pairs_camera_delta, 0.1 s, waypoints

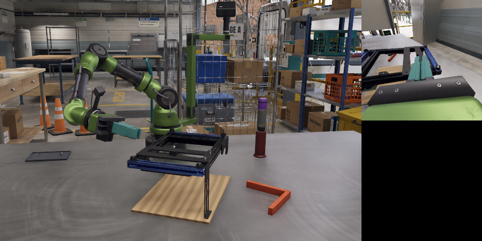R -123 33 919, 86 24 -45, -46 0 -89, 6. Camera 431, 0 -97 -22

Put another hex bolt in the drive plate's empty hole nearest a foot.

position x=+8 y=+9 z=-12 rotation rx=+5.8 ry=+8.2 rz=-8.4 grip=-6
